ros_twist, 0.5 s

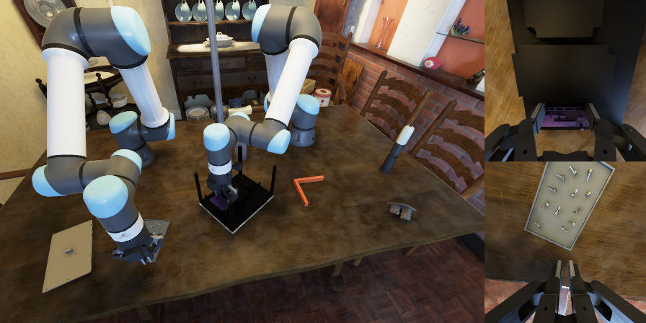R 612 -303 828, -1 0 -100, -17 98 0, 9. L 423 -49 814, -1 3 -100, 83 56 0, 61. Camera 957 -89 1446, -74 15 -66, 20 98 0

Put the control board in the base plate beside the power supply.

right_twist: {linear: {x: 0.000, y: 0.000, z: 0.000}, angular: {x: 0.00, y: 0.00, z: 0.00}}
right_gripper: {position: 0.009}
left_twist: {linear: {x: -0.001, y: 0.000, z: -0.011}, angular: {x: 0.00, y: 0.00, z: 0.00}}
left_gripper: {position: 0.051}
